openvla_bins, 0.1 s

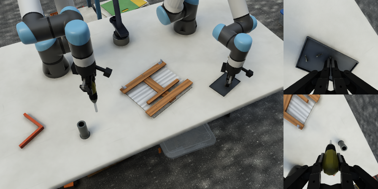R -205 -31 1063, 1 62 78, -17 77 -61, 33. L 449 -61 1376, 1 62 78, -33 74 -58, 2. Camera 1073, -1 -62 -78

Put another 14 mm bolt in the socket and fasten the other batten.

131 126 126 130 128 128 66 128 126 126 128 128 128 0
